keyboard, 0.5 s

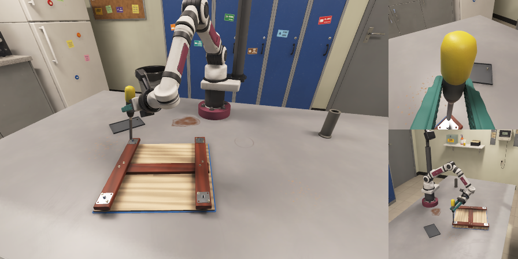R -238 271 595, -68 42 61, 71 16 68, 29. Camera 434, -1 52 85, 100 2 0

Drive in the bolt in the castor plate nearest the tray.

> d4 f1 w1 k1 j2 x29
